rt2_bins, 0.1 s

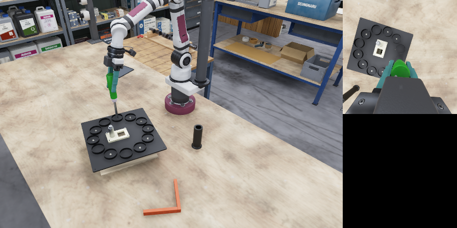R 377 -41 258, 28 -2 -96, -11 -99 -1, 34. Camera 798 796 810, -54 -58 -61, -74 67 1

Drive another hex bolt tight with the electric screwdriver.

0 128 128 128 128 128 128 178
